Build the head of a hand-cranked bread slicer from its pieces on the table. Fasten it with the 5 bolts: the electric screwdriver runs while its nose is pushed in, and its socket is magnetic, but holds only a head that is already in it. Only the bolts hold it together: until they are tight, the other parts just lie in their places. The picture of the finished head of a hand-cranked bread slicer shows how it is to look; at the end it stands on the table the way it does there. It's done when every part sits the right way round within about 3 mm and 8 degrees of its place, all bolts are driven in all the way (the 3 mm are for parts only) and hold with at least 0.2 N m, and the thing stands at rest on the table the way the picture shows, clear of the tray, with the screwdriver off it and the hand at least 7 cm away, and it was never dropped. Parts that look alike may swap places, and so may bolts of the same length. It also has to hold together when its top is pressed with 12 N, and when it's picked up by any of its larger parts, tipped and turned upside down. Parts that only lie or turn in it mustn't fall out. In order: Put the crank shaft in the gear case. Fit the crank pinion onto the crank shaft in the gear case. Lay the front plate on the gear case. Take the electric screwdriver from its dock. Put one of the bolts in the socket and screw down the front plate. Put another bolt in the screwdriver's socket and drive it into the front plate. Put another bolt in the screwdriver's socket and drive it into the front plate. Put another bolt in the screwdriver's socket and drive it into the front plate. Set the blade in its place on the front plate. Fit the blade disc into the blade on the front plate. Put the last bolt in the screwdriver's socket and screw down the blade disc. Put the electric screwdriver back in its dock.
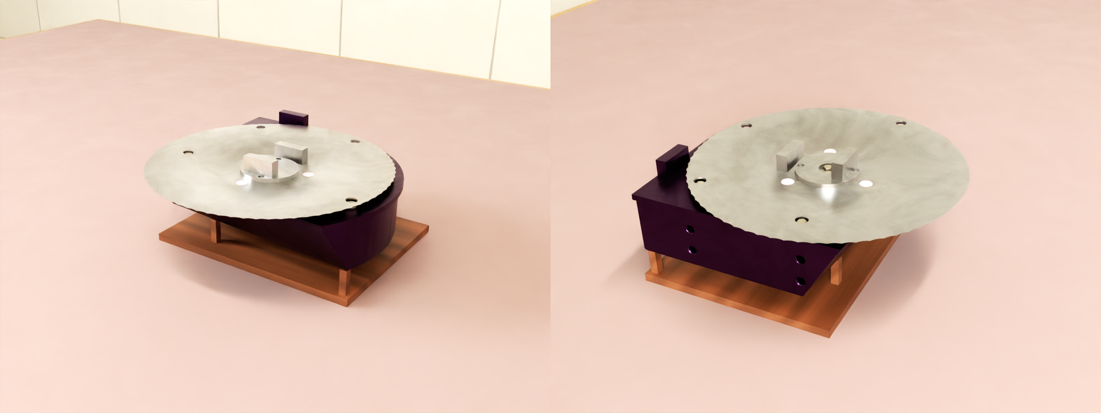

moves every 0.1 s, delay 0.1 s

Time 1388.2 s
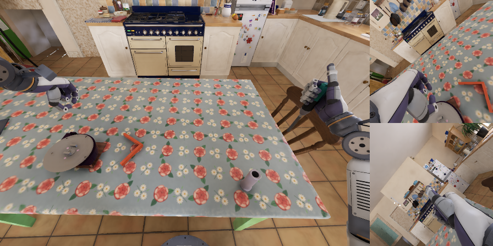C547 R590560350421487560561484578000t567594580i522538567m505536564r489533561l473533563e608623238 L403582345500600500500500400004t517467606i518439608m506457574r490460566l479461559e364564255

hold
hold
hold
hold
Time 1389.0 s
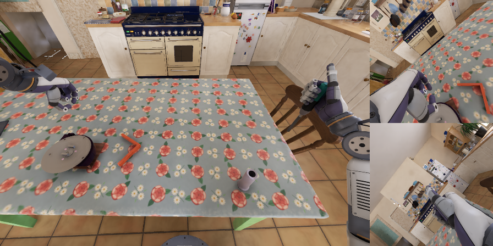C547 R590561350421486559561485578000t567594580i522538567m505536564r489533561l473533563e606623238 L402581345499600500501500400004t517467606i518439608m506457574r490460566l479461559e362564255

hold
hold
hold
hold
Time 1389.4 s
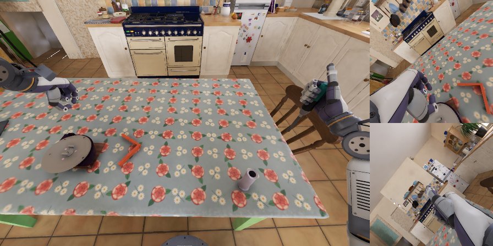C547 R590561350421486559561485578000t567594580i522538567m505536564r489533561l473533563e606623238 L402581345499600500501500400004t517467606i518439608m506457574r490460566l479461559e362564255

hold
hold
hold
hold
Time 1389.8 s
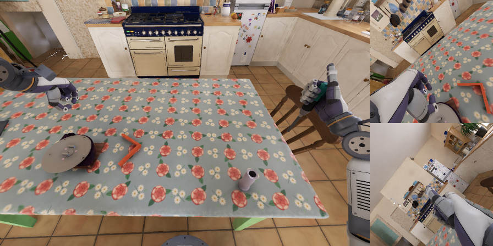C547 R590561350421486559561485578000t567594580i522538567m505536564r489533561l473533563e606623238 L402581345500600500501500400004t517467606i518439608m506457574r490460566l479461559e362564255

hold
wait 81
R496500497500498500500
R489501490500494500500
R482502482499489499500
